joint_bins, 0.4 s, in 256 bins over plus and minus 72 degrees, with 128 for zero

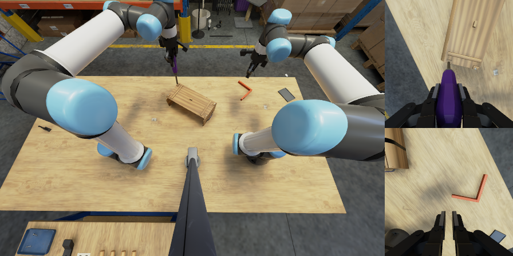R joints -7 -10 112 102 89 -62, 482 -331 261, 0 1 -100, 83 -56 -1, 11. L joints 20 7 89 95 90 91, 524 113 308, 0 -1 -100, -95 33 0, 28. Camera -103 0 839, 38 0 -93, 1 -100 0

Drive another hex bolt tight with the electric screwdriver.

128 128 128 128 128 128 33 128 128 128 128 128 128 0
